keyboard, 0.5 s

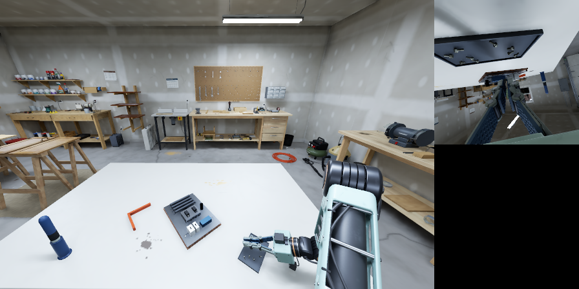R 137 650 440, -85 39 36, -37 6 -93, 6. Base. Camera 719, 0 37 93, 100 0 0

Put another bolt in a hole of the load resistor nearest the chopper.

> a83 r26 w14 i4 q6 l17 x6
